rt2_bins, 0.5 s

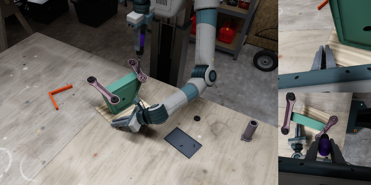R 461 122 348, -1 -3 -100, -100 7 1, 33. L 671 112 22, 16 -79 -59, -98 -19 -2, 8. Base. Camera 1257 616 976, -61 -38 -70, -53 85 0

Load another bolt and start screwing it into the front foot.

0 128 128 128 128 128 128 209 128 128 128 128 128 128 237 128 128 128
